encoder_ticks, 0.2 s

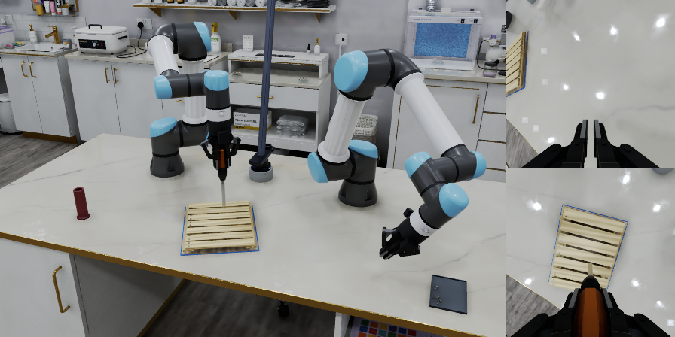R joints 36 10 94 105 89 -3, 434 17 255, 2 3 -100, -62 78 1, 30. L joints -41 24 100 92 75 -37, 536 578 87, -21 -53 -82, -21 84 -49, 8. Camera 1807 642 905, -85 -32 -41, -34 94 -2
2454,2158,3113,3238,3065,2017,30,1577,2316,3185,3092,2903,1628,8

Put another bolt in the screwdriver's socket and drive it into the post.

2412,2096,3191,3252,3068,1976,21,1566,2298,3205,3228,2964,1556,9
